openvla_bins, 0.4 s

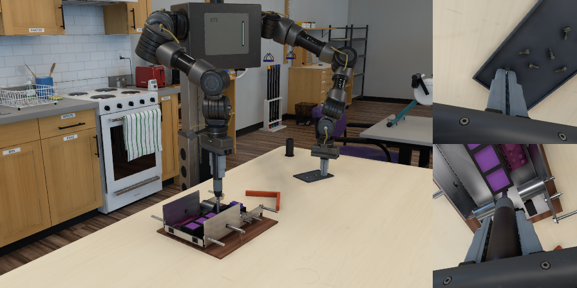R 5 90 1309, 2 97 26, -59 -19 79, 30. L 467 124 1788, 2 97 26, -85 -12 51, 2. Base. Camera 602, -2 -97 -26

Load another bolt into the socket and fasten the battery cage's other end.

129 134 129 128 128 128 0 121 99 114 124 129 133 0 128 128 128
